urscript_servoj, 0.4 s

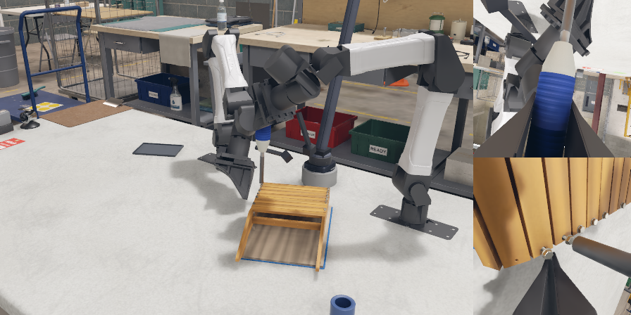R joints 54 -19 150 14 111 108, 260 -62 41, 60 21 -77, 66 41 63, 3. L joints 44 -8 104 39 41 -38, 239 -25 229, -19 -87 -46, 98 -22 1, 37. Camera 1151 657 618, -71 -59 -38, -64 77 -2
servoj([0.9450, -0.3253, 2.6188, 0.2483, 1.9435, 1.8867]) # right
rq_move(246) # right
servoj([0.7646, -0.1424, 1.8221, 0.6768, 0.7161, -0.6630]) # left
rq_move(129) # left

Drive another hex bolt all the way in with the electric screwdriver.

servoj([0.7672, -0.1291, 1.8220, 0.6766, 0.7161, -0.6666]) # left
rq_move(163) # left
